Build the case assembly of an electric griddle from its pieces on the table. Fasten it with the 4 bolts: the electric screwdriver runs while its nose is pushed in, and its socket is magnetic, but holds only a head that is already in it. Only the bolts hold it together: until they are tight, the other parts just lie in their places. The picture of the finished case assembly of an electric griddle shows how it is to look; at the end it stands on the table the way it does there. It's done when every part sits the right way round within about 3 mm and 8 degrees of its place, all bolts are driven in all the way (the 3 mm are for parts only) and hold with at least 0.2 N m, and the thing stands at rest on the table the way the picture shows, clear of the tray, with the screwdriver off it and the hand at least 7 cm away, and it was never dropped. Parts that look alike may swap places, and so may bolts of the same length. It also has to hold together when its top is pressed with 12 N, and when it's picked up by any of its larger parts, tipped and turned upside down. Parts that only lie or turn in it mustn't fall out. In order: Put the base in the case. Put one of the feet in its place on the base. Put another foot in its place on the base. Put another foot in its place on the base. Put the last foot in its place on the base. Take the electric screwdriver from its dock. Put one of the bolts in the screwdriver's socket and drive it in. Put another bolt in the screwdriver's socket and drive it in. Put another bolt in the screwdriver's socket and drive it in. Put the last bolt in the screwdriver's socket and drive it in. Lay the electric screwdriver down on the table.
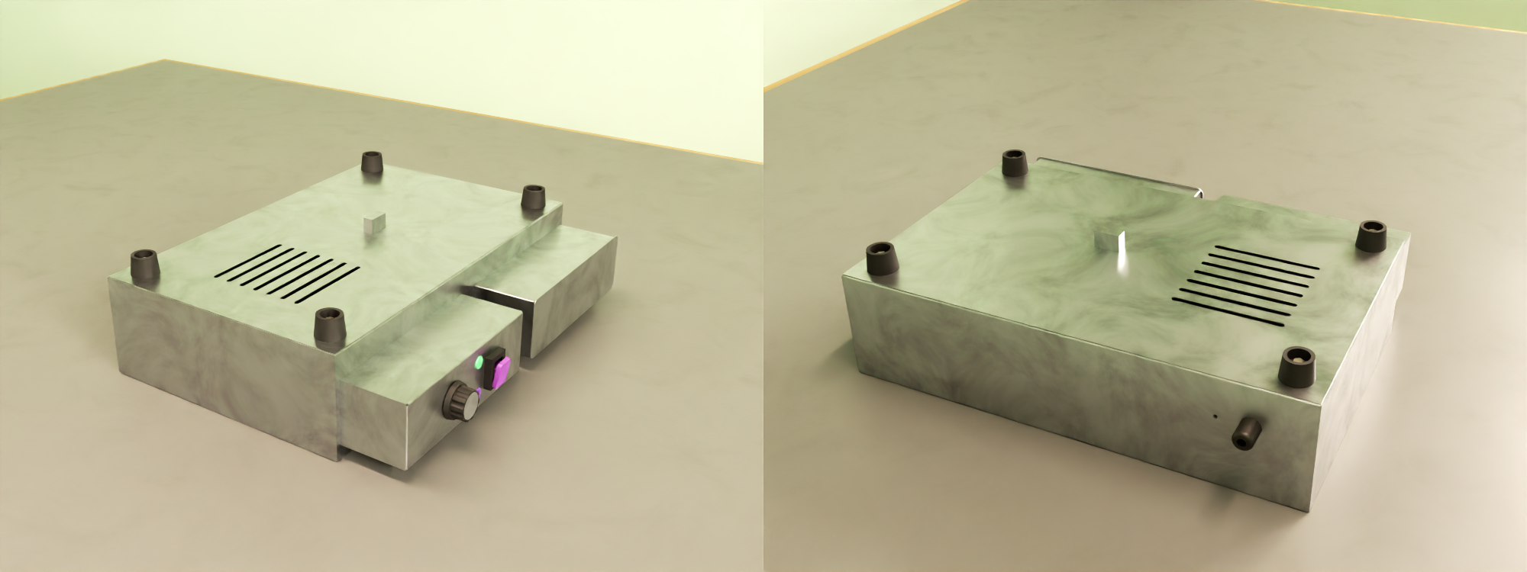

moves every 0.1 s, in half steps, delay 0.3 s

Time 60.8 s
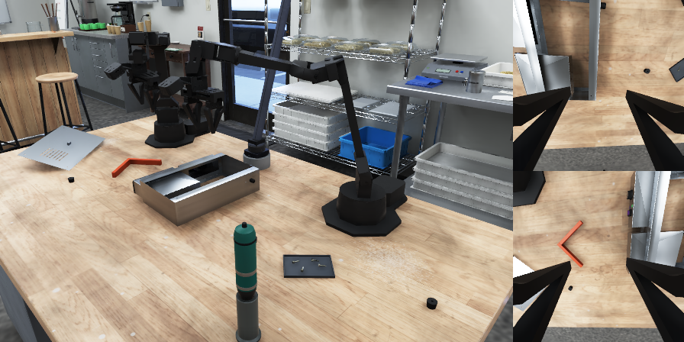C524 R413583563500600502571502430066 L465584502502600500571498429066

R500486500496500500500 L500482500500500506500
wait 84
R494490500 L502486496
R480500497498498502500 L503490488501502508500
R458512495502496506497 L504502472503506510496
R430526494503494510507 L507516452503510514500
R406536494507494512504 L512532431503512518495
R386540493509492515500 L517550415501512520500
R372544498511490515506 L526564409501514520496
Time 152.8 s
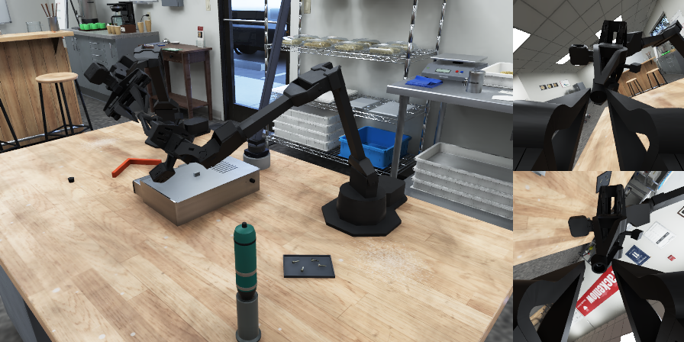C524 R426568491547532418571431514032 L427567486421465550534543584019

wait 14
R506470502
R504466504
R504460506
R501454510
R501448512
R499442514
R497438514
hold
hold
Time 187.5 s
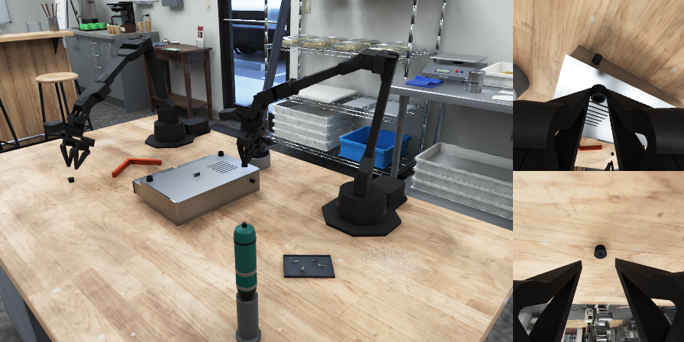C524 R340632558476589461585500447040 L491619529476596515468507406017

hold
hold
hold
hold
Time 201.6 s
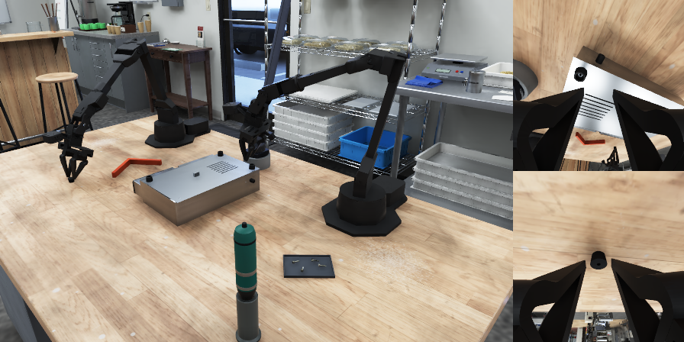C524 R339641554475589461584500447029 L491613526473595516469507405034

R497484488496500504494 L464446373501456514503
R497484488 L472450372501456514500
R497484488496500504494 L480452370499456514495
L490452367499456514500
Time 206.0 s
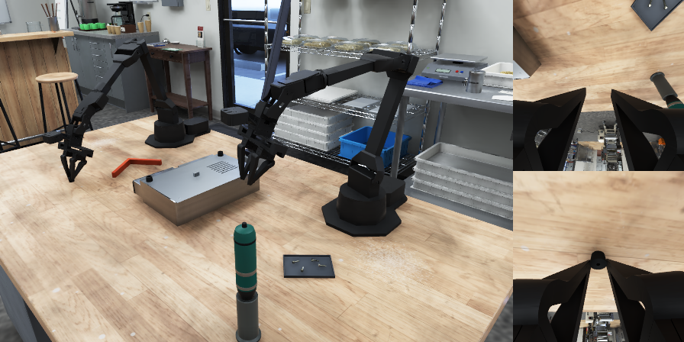C524 R339640554475589461584500446019 L492596450459590483556511418030

R571436430471530456500 L378434558530504536497
R585448419469536444500 L378430564532502536500
R594448412470538436500 L381426569534502536500
R600448408470538432500 L383424571534504534500
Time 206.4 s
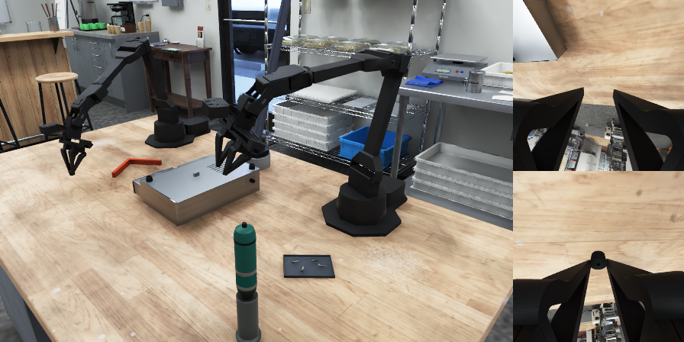C524 R343632550482588457578486438019 L476591457447585495552528419034

R604448410472536430500 L385422573536504534500
R610440413475534428500 L387420575536504532500
R610430417477532426500 L389416577538504532505
R607422419477530424500 L393412581540504533503
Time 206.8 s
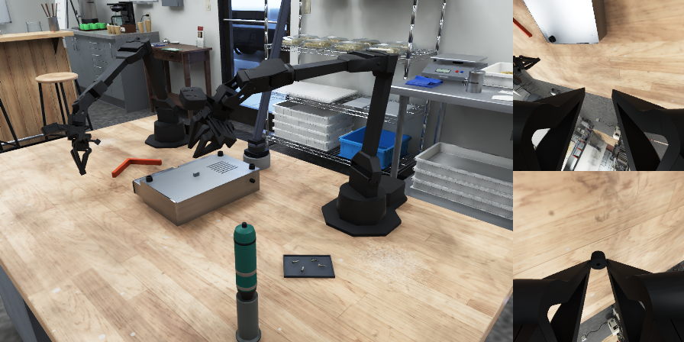C524 R358627539502585447552454428019 L459583467434575511545550426032

R605414421479526424500 L396412586540504531500
R603406420479524424500 L402414588542504529500
R603400422481522423500 L412416587540506527500
R603396424481520423500 L425422579537506524500
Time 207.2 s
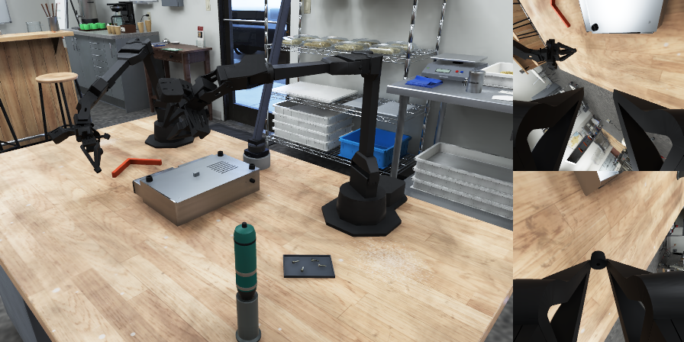C524 R375620527524574437515433428019 L442574479425561527535570438035

R599392430483516421500 L444430561531504520500
R592386438485514421500 L463442544523502515500
R584378443485510419500 L480454525
R579370449485508417500
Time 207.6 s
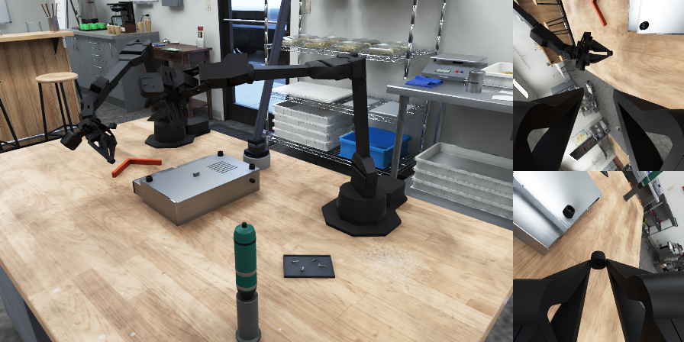C524 R391608517542554428476430433019 L429565492420545540525585453035

R577360453485504415500
R575356459485502415500
R566358468485500421500 L498470504
R553370479486498429500
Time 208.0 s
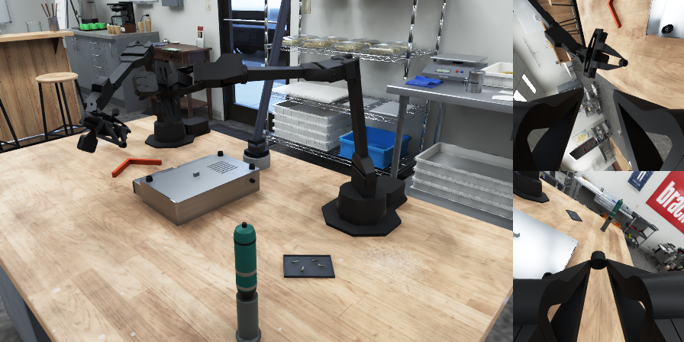C524 R404593509556529422443445439019 L425563495419540544522589460035

R537392486489498445500
R523416491490498461500
R512438495491498477500
hold
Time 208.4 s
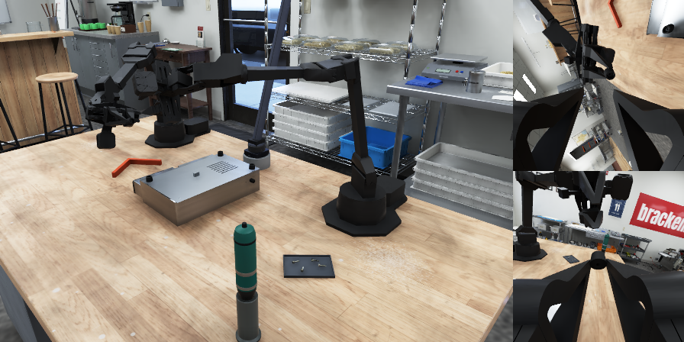C524 R414576504562501421425471441019 L425563495419540544522589460035

hold
hold
R506472500
hold
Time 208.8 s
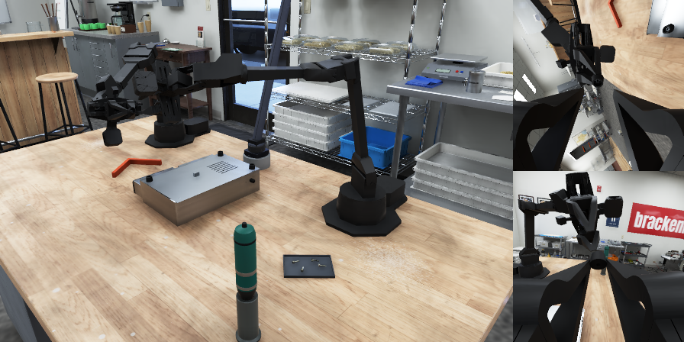C524 R415571503562492422422480441019 L425563495419540544522589460035

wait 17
L498474506500500506497
L489478511
L481482517499500508507
L470488526
L462492530
L464490530
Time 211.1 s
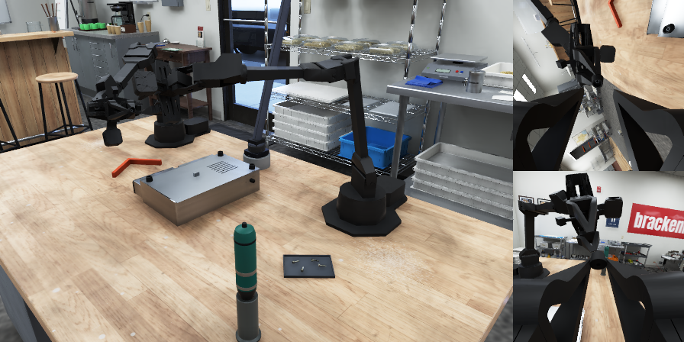C524 R415570503562492422422480441019 L425563496419540544522589460035

L470486526
L481478517
L489474509
hold
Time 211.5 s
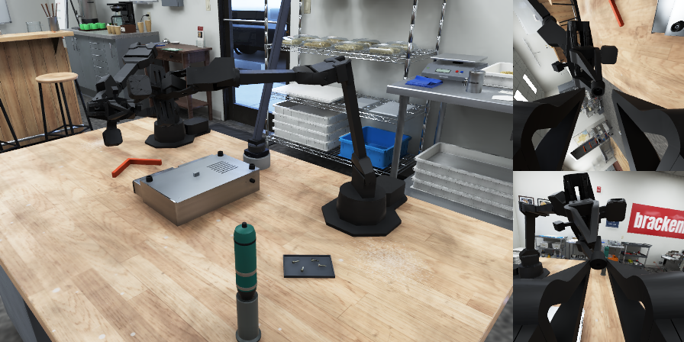C524 R415570503562492422422480441019 L420566499419539544522589460032

hold
L498470502
hold
hold
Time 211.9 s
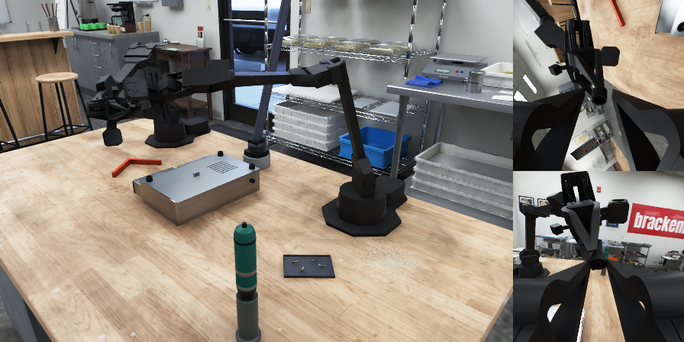C524 R415570503562492422422480441019 L418567501419539544522589460032

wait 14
L498472500
L498474498
L498474494
L499474492
L499474490
hold
hold
hold
hold
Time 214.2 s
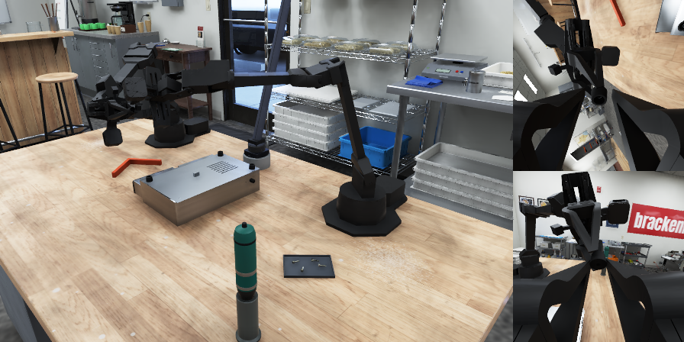C524 R415570503562492422422480441019 L417567501419539544521589460032

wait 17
L500474496502500506494
hold
L500474496500498506494
L500476496500498506494
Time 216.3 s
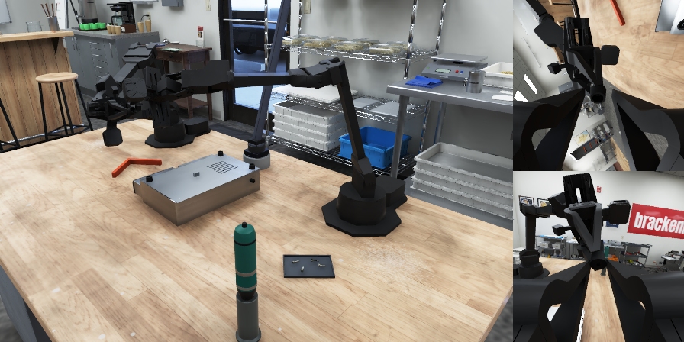C524 R415570503562492422422480441019 L417567500419539544521589460032

L500476496500498506494
L500474496500498504494
hold
hold
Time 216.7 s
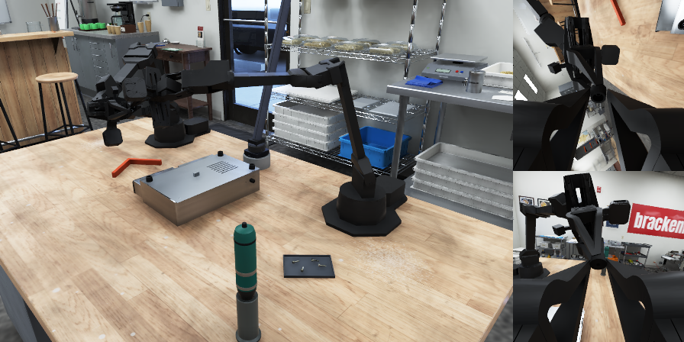C524 R415570503562492422422480441019 L417567500419539544521589460018

L500474498500500506494
hold
hold
hold
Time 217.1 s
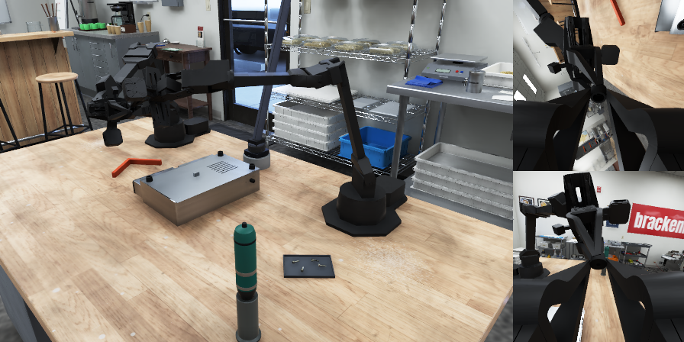C524 R415570503562492422422480441019 L417567500419539544522589460018

hold
hold
hold
R504472502494500500514
R504472502494500500513
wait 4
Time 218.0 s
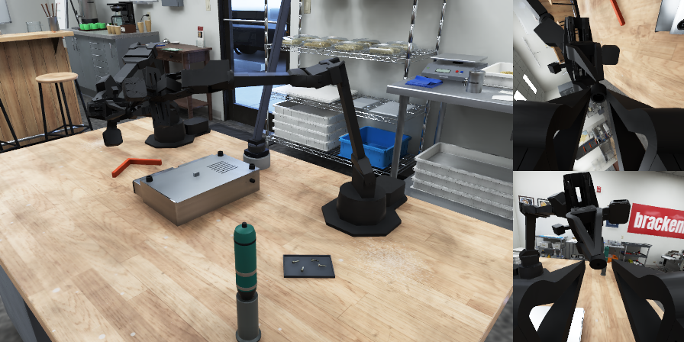C524 R415571503562492422422480441032 L417567500419539544522589460018

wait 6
R504472502494500500505
R499468510 L508464497
R491466521492500501500 L516454497499500508500
R478466537 L520452495497500508500
R463464552490502505500 L527454492495500508500
R456466563489500513500 L530472494488504505500
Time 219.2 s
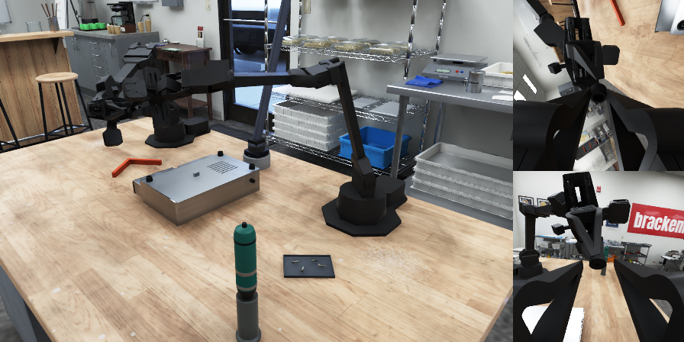C524 R415571503562492422422480441037 L417567500419540544522589460018

R459474570488498525505 L532498500478508499500
R473488572489494543500 L532542502467514490500
R487500573488492559500 L532584500457520481500
R493512576487490573496 L540608499450526475500
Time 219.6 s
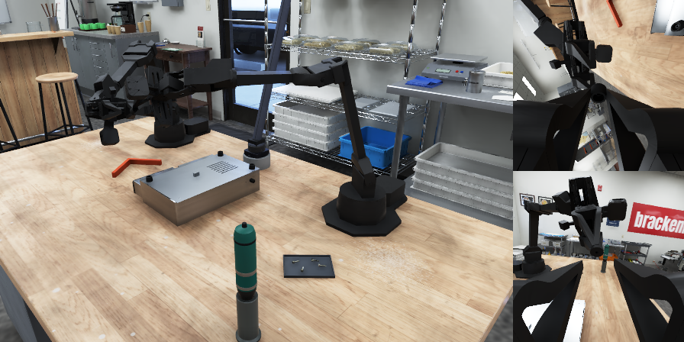C524 R411572509562494422423477440037 L420567500420542544522587457018

R495520578487486581495 L548622495446528470500
R487526579489484583500 L555626487442530468500
R477528581491484586500 L557618480440532468500
R465530580491482586500 L562610472440534466500
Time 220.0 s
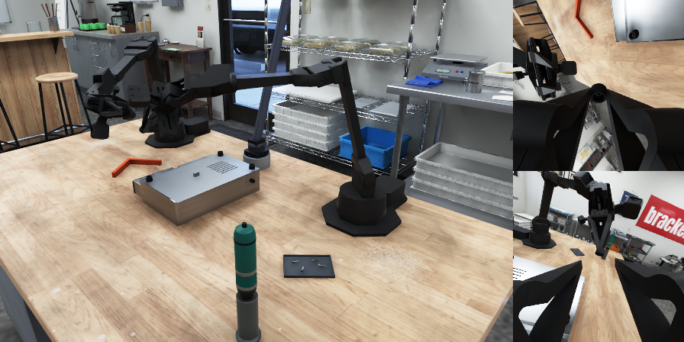C524 R408577519565512425437453438037 L425582499431560540526572436018

R457530581491480586500 L564606464440534466500
R449528581493478586500 L567596458442534466500
R443526581493478586497 L565584454446532468500
R437522580495478586500 L555562457456526473500
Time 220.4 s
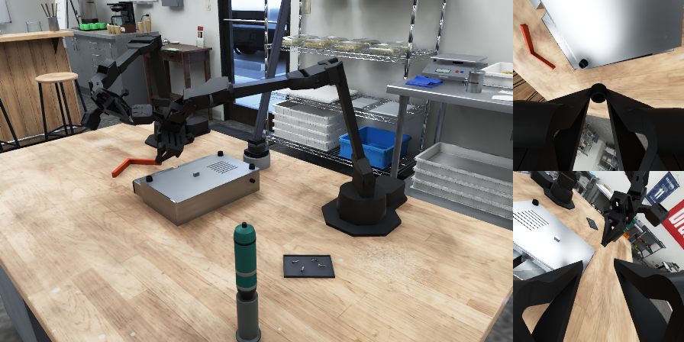C524 R405586531561539431471430435037 L434602495450582527524543413018

R431520582497476584500 L540540466467520480500
R425516583499474584500 L523520481481512489500
R420512585501474584500 L512506493490508495500
R414508585505474584500
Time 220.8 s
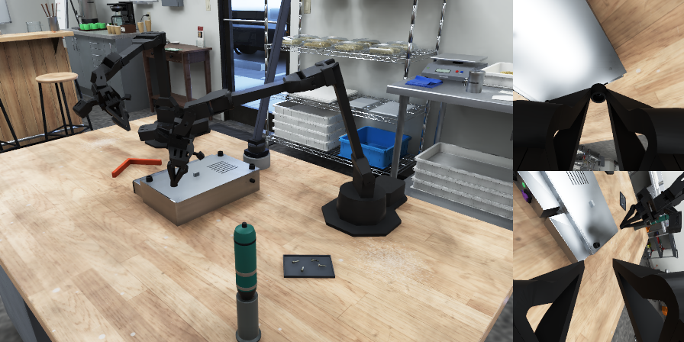C524 R397593543547563438514425435034 L444616488469595509514514402018

R413502583507472583497
R409496582509472583507 L500490504498502502500
R406490584511472581500 L498490504
R409482582511472577500
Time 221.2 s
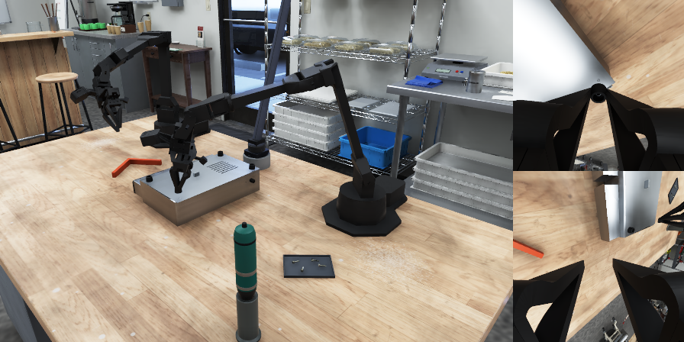C524 R385598556523581446554443438034 L446619486474596504511508401018

R415476579514474571500
R430474566510480559500
R447476551507486545500
R466478532504492528500
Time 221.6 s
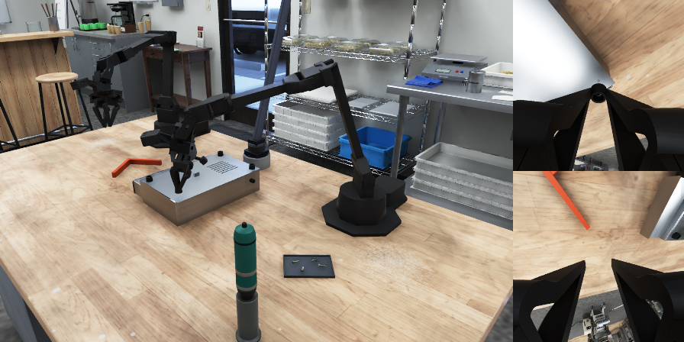C524 R371599569496589454581476447031 L446619486474597504511507401018

R481482517
hold
hold
hold
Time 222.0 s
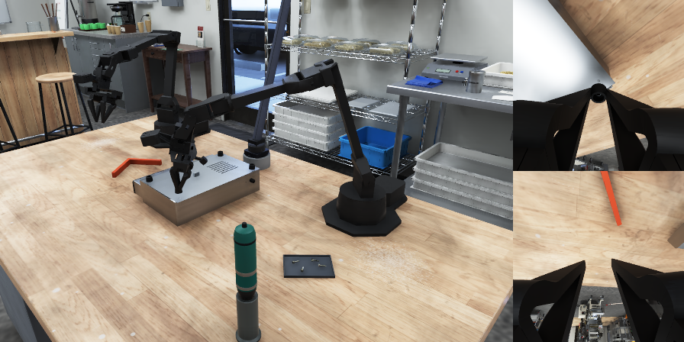C524 R363598576480589459588498453031 L446619486474597504511507401018

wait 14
L496492504
L496500504
L496508504
L496512506
L496510506
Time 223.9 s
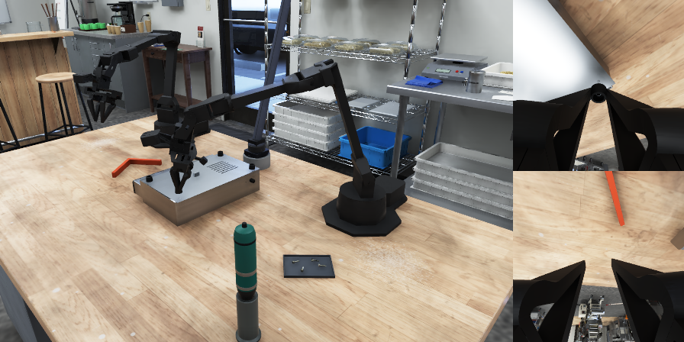C524 R363598577479589459588500453031 L446619486474597504511507401018

L496504506
hold
hold
hold
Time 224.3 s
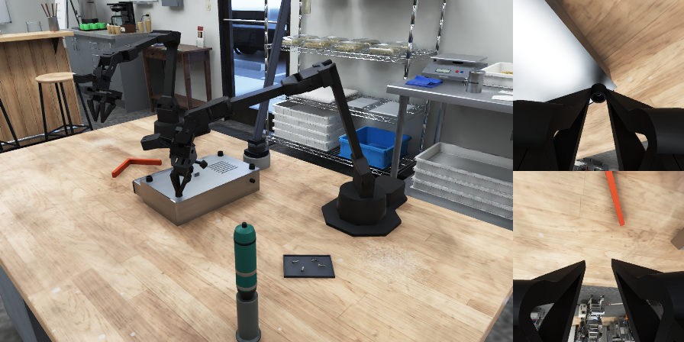C524 R363598577479589459588500453031 L446622486474597504511507401018

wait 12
L496492502
L496496502
L496498500
L496500498
L498500496
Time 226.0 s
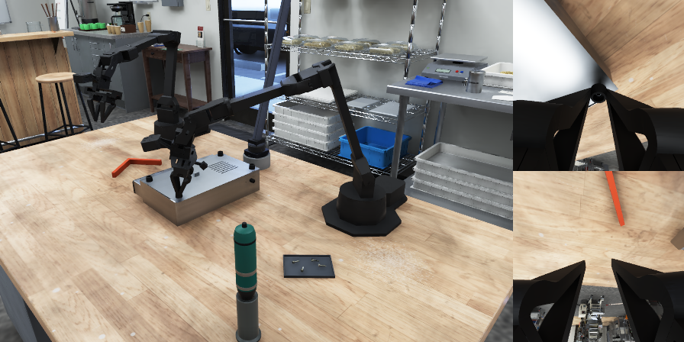C524 R363598577479589459588500453031 L446623487474597504511507401018

L498498496
hold
hold
hold
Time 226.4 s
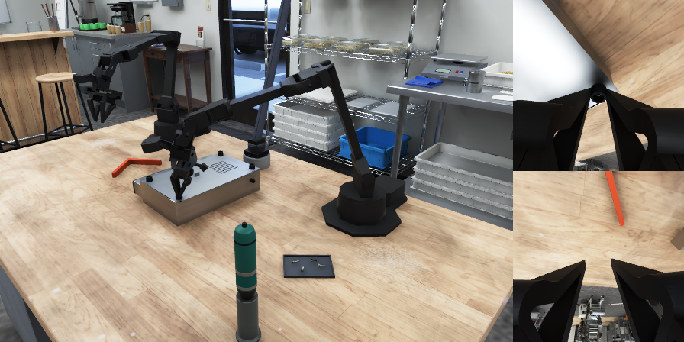C524 R363598577479589459588500453031 L446624487474597504510507401018

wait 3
L498494496500500502515
L498494496500500502512
hold
hold
L496492496
hold
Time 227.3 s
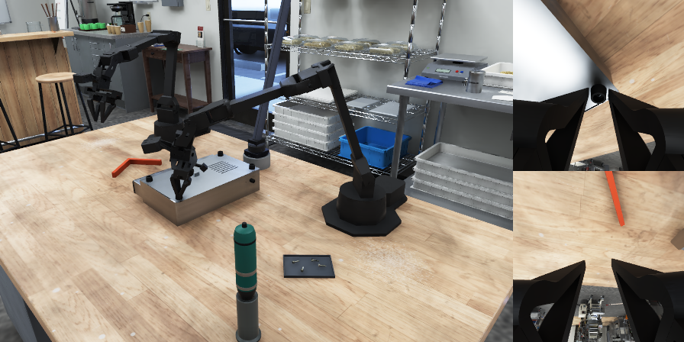C524 R363598577479589459588500453031 L446624487474597504510507401028

hold
hold
hold
hold
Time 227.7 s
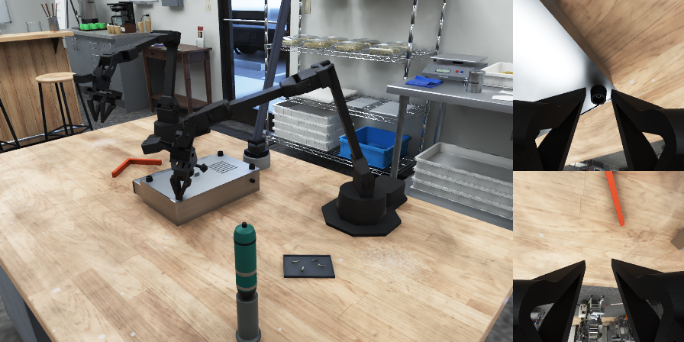C524 R363598577479589459588500453031 L446625487475597504510507401030

hold
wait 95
L494480498500500506505
R498482502 L490460497499500508500
R498482504 L486436497499500512500
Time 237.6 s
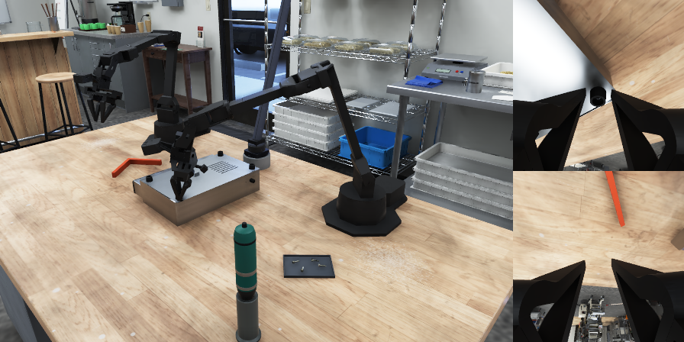C524 R363598577479589459588500453031 L446625486475597504510507401030

L486416497501496512500
L486402497501492512500
R496484504496500504500 L490412501504480504500
L496434504506466496497
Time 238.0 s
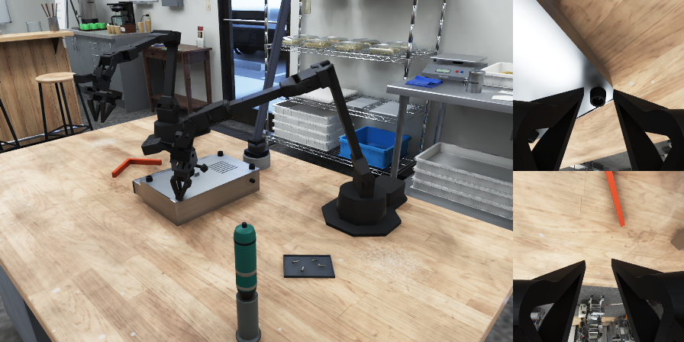C524 R363598577479589459588500453031 L446624486476597504510507401035

L500452504507448490507
L502466504507436488500
L504478504507428486500
L504482504505424486496
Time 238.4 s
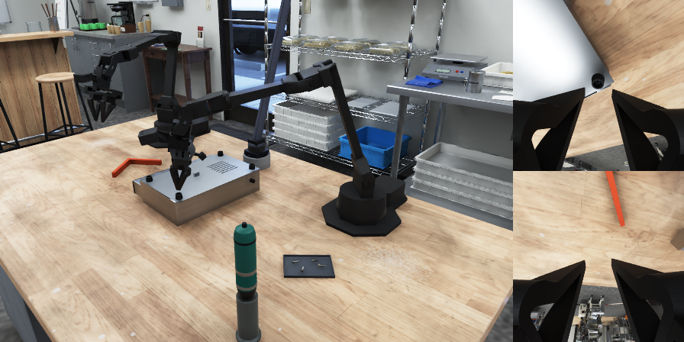C524 R363598577479589459589500454031 L446616486478597503524509403032

L506482502503422486500
L506482502501420486496
L506480502497420488500
L506480500495420490500
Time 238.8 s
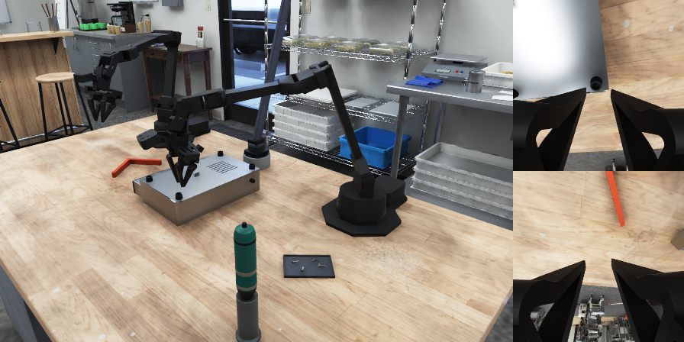C524 R363598578479589459589500454031 L448615486487599500562508422028

L506478498493420492500
L508478499491420491495
L508476499488420493500
L510478501486420493496
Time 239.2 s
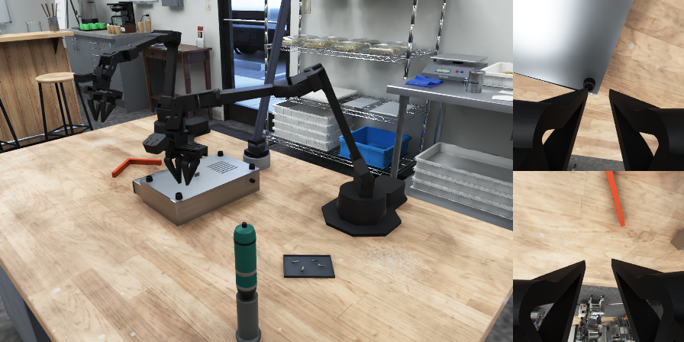C524 R363598578479589459589500454031 L450615486498600495591500459025

L508480501484420495500
L508486501482420497494
L506496500480422497500
L504508498478424499497
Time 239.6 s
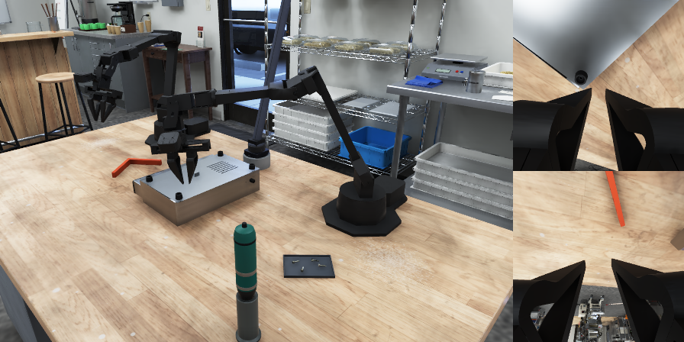C524 R363598578479589459589500454031 L453615486509599490600492505016

L506518498478428499500
L506524496478436499497
L504518498482452499500
L502510500486466499500
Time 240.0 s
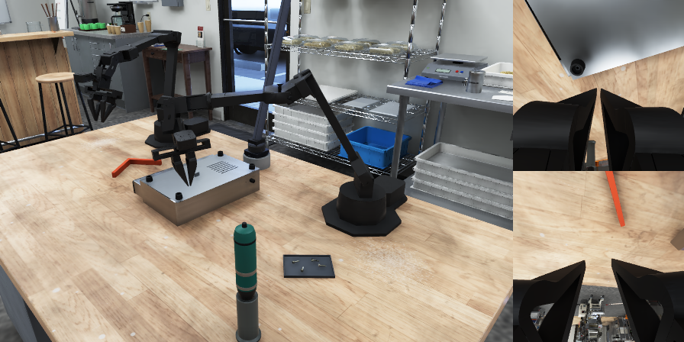C524 R363598578479589459589500454031 L455617485518597486587491549005

L500498502
L496490504496492504500
hold
hold
